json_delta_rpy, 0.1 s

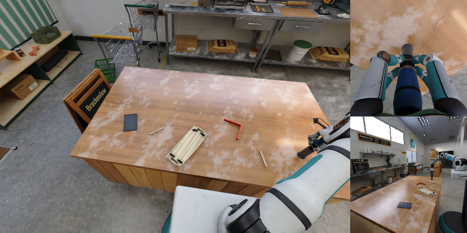R 531 -525 133, 0 0 -100, -32 -95 0, 32, tips 0 -29 146, 23 -8 147, 12 17 147, -13 18 146, -26 -8 146. Base. Camera 18 194 900, 61 9 -78, 15 -99 0

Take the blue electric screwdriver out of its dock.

{"arm": {"position": {"x": -0.2, "y": -0.4, "z": 6.5}, "grip": 0.08, "thumb": {"thumb_x": 0.0, "thumb_y": 9.9, "thumb_z": -8.4}, "index": {"index_x": -11.9, "index_y": 3.3, "index_z": -14.4}, "middle": {"middle_x": -7.4, "middle_y": -9.6, "middle_z": -15.1}, "ring": {"ring_x": 7.5, "ring_y": -9.8, "ring_z": -14.5}, "little": {"little_x": 13.0, "little_y": 3.3, "little_z": -13.4}}}
